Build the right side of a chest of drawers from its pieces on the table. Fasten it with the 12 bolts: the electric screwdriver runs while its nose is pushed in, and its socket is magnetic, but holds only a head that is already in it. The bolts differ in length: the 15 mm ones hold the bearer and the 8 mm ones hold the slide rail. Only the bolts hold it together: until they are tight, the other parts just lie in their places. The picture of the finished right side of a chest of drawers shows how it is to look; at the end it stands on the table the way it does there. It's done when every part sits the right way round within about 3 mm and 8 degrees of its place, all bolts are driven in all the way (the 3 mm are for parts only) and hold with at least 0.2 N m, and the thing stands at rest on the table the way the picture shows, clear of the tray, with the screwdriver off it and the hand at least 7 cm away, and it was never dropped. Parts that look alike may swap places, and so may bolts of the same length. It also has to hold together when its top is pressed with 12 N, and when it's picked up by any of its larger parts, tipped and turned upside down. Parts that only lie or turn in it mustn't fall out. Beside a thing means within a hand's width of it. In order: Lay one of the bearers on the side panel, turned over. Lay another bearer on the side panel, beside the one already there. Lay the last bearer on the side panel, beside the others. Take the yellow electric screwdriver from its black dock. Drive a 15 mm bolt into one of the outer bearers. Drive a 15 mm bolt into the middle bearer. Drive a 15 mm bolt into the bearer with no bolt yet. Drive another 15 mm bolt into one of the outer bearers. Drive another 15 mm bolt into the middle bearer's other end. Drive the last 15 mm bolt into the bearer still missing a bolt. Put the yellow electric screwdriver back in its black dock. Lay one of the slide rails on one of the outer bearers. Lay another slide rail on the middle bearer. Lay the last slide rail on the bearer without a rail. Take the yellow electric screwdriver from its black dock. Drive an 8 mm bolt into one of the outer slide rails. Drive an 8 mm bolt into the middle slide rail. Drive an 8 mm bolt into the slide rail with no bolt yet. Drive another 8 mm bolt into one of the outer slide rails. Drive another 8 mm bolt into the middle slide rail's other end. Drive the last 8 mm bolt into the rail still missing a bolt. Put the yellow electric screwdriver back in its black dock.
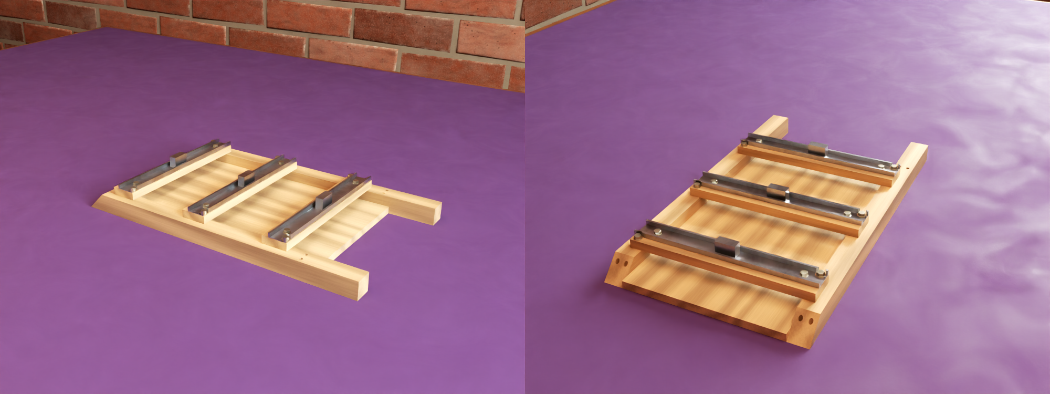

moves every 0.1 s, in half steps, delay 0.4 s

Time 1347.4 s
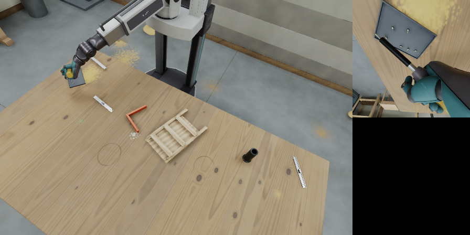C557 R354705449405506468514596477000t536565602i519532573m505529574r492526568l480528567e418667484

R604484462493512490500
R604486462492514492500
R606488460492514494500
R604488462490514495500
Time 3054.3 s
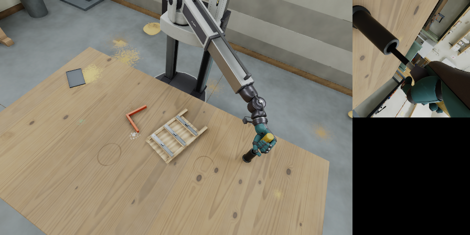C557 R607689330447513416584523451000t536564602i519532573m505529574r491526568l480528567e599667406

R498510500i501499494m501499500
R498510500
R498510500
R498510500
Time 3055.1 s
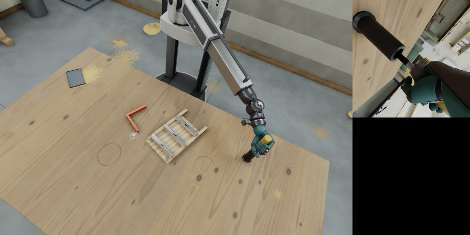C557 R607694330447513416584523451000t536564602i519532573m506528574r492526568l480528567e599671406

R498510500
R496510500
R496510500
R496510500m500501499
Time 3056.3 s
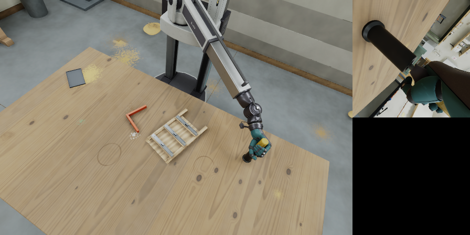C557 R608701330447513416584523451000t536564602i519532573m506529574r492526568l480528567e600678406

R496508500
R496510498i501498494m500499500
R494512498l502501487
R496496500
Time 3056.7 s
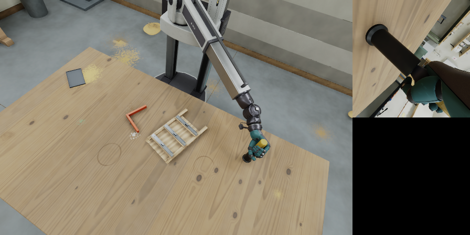C557 R608704330447513416584523451000t536564603i519532573m506529574r492526568l480528567e600680406

hold
Rr499501490
hold
hold
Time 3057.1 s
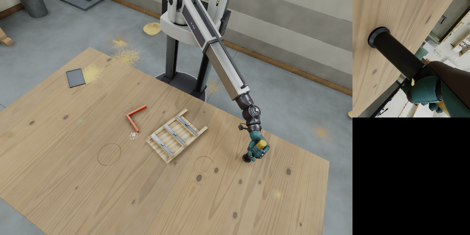C557 R608705330447514417584523450000t536564603i519531574m506528574r492526568l480528567e600681406

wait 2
Rm500501499
hold
Ri500499493r500500490
Rt498500501i500500505m500500501r501500500l501500499
Rt497488509i501507525m500502509r500501504l501501500
Rt493463520i503532545m499524538r498508528l500503511
Rt485441519i503559543m499551547r495541550l495524531
Rt485448511i503560524m499569536r495567545l492555533
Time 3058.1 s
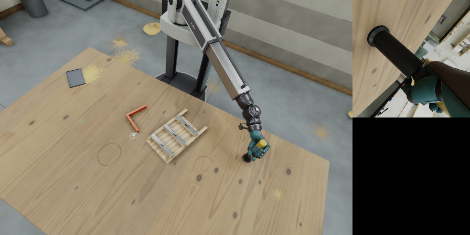C557 R607705330447513417584523450000t536564603i519531574m506529574r491526568l480528567e600681406

Rt488461501i499540504m499548515r498565523l492566518
Rt492478497i499519497r500544502l497547502
Rt495488498i499511497m500513499r501517498l500524493
Ri500506498r500508498l501509496
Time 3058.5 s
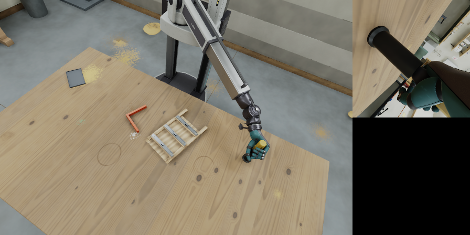C557 R607704330447514416584523450031t526521624i522572622m505561617r489546610l477539591e600681406

Rr500504499l500505497
hold
hold
hold
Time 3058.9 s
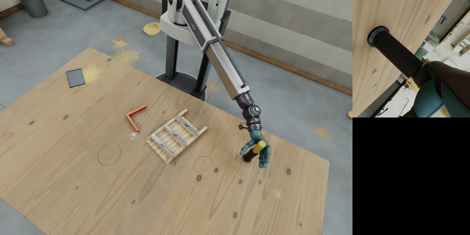C557 R607705330447514416584523450093t516491622i521602620m504601624r488602621l472598600e600681406

R505500514r500501500
R518500535
R529502548
R533502554
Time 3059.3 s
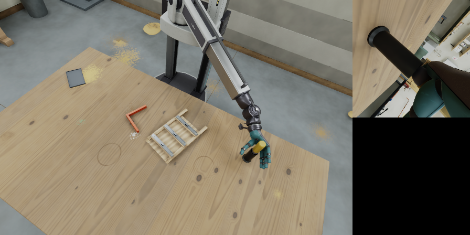C557 R607705330447514416584523450093t515490622i521603619m504605623r488606620l472602598e600681406

R538500558
R536496558
R536496558
R533498556
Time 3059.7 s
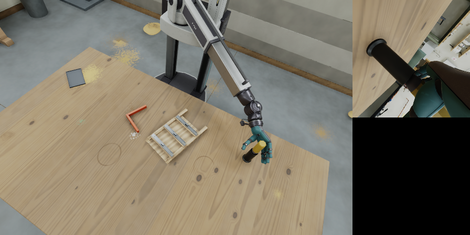C557 R613705339447514416584523451093t515490622i521603619m504605623r488606619l472602598e604681414

R522500537
R509500515
hold
hold
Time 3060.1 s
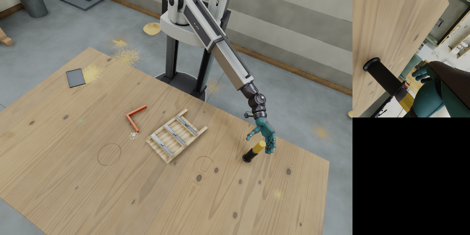C557 R621704351447514416584523451093t515490622i521603619m504605623r488606619l472602598e610680426

hold
hold
hold
hold
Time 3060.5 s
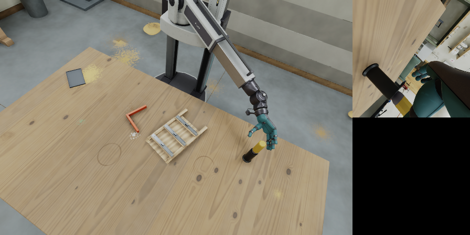C557 R622705353447514416584523451093t515490622i521603619m504605623r488606619l472602598e612680427

hold
hold
hold
hold
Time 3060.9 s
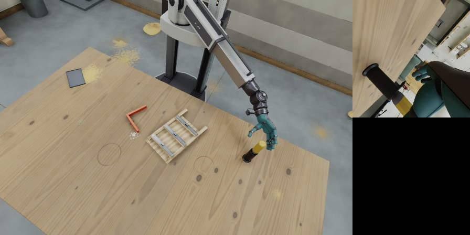C557 R622705353447514416584523451093t515490622i521603619m504605623r488606619l472602598e612680427

hold
hold
hold
hold
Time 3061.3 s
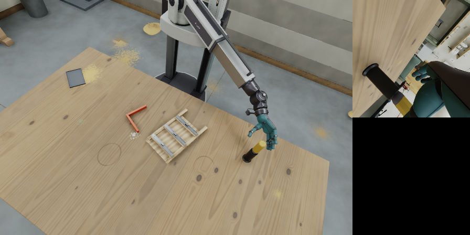C557 R622705353447514416584523451093t515490622i521603619m504605623r488606619l472602598e612680427

done
